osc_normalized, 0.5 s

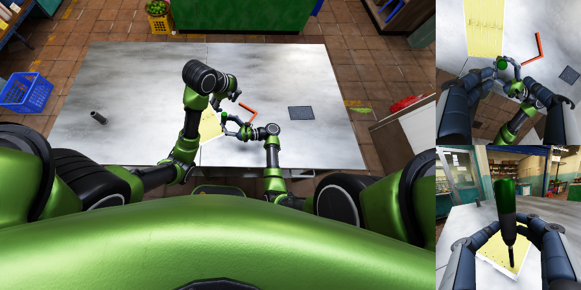R 480 -10 895, 49 87 -1, 87 -49 0, 23, tips 0 -21 145, 12 19 146, -12 19 146. L 479 -9 1050, 18 -8 -98, 49 -85 16, 50, tips 0 34 145, 12 -33 146, -12 -33 146. Base. Camera 89 3 1577, 36 2 -93, 6 -100 0

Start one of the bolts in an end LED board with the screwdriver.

[-0.001, 0.007, -0.024, 0.000, 0.000, 0.000, 0.87, 0.000, 0.000, 0.000, 0.000, 0.000, 0.000, 0.000, 0.000, 0.000, 0.000, 0.000, 0.000, 0.000, 0.000, 0.000, 0.21, 0.000, 0.000, 0.000, 0.000, 0.000, 0.000, 0.000, 0.000, 0.000, 0.000, 0.000, 0.000]
